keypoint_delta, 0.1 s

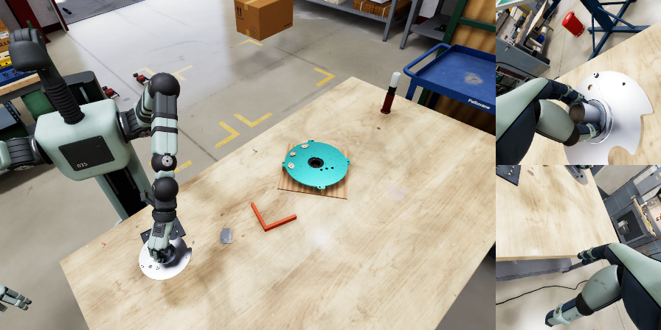R -702 807 306, 0 100 0, 98 0 -19, 81, tips 12 -10 103, 20 89 104, 5 89 105, -8 34 55. L -305 805 439, 1 100 0, 25 0 97, 27, tips 14 -18 104, 20 -57 105, 6 -58 105, -9 -36 47. Base. Camera 983, -5 72 69, 100 7 0

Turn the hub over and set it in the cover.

R499500500t500500500i500500500m500500500r500500499 L499498500496499485504499514t501479494i498512496m499509497r500501501 B499503500
